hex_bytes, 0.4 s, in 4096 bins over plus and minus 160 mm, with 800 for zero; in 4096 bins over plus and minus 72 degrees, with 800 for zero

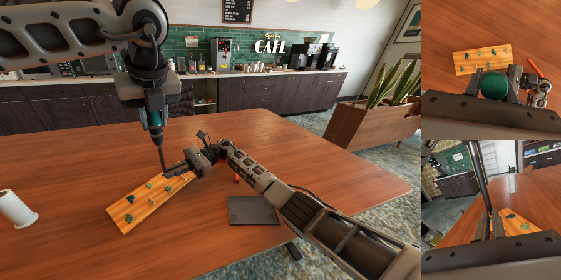R -128 316 335, -86 9 -50, -50 0 87, 7. L -139 147 334, -21 91 35, 86 0 51, 32. Base. Head -10 31. Camera 429, 0 51 86, 100 0 0

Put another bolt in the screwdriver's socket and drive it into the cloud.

79B80F6F08007C5896EC0800800800800800800CB8800800800800800
